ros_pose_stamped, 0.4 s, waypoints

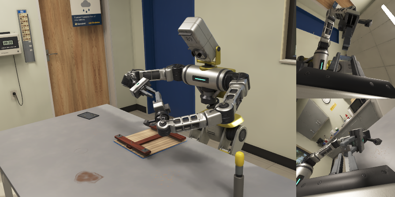R 439 -48 1098, -1 98 -20, 86 -9 -49, 17. L 442 0 1092, -54 -71 46, 50 17 85, 33. Base. Camera 1451 1092 1529, -62 -73 -29, -75 66 -5
right_pose: {position: {x: 0.4389, y: -0.0481, z: 1.0979}, orientation: {x: -0.670, y: -0.388, z: -0.313, w: 0.550}}
right_gripper: {position: 0.0168}
left_pose: {position: {x: 0.4422, y: -0.0002, z: 1.0922}, orientation: {x: 0.511, y: -0.090, z: -0.391, w: 0.761}}
left_gripper: {position: 0.0329}
base: {forward: 0.0000, left: 0.0000, turn_left: 0.000}

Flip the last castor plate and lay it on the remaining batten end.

right_pose: {position: {x: 0.4401, y: -0.0168, z: 1.0918}, orientation: {x: -0.667, y: -0.386, z: -0.314, w: 0.554}}
left_pose: {position: {x: 0.4424, y: -0.0001, z: 1.0921}, orientation: {x: 0.511, y: -0.090, z: -0.391, w: 0.761}}
left_gripper: {position: 0.0003}
base: {forward: -0.0001, left: 0.0000, turn_left: 0.000}
